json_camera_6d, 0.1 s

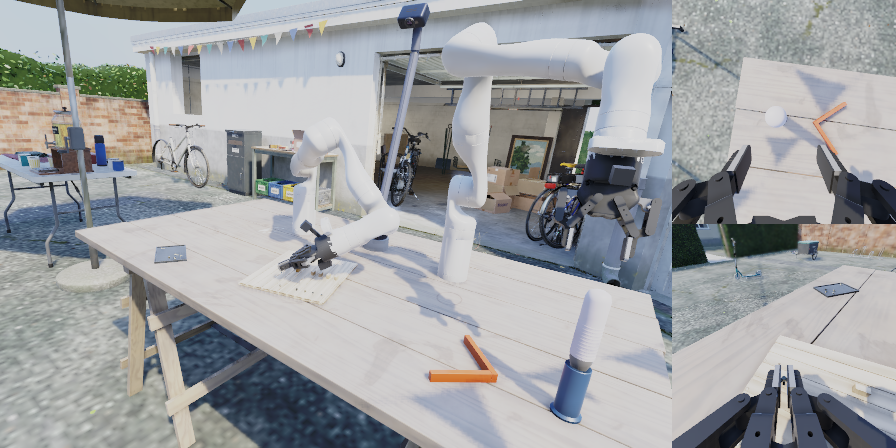R -141 115 1019, -92 40 8, -4 -28 96, 6. L 430 35 588, -22 98 -3, -87 -18 46, 71. Camera 466, 6 -96 -27
{"right": {"position": [-0.141, 0.115, 1.019], "rotation": [-0.401, -0.876, -0.269, -0.038, -0.277, 0.960], "gripper": 0.006}, "left": {"position": [0.430, 0.035, 0.588], "rotation": [-0.440, -0.127, -0.889, -0.871, -0.182, 0.457], "gripper": 0.071}}

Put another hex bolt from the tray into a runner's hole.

{"right": {"position": [-0.134, 0.125, 1.018], "rotation": [-0.376, -0.879, -0.293, -0.099, -0.276, 0.956], "gripper": 0.000}, "left": {"position": [0.431, 0.035, 0.588], "rotation": [-0.440, -0.127, -0.889, -0.871, -0.183, 0.457], "gripper": 0.071}}
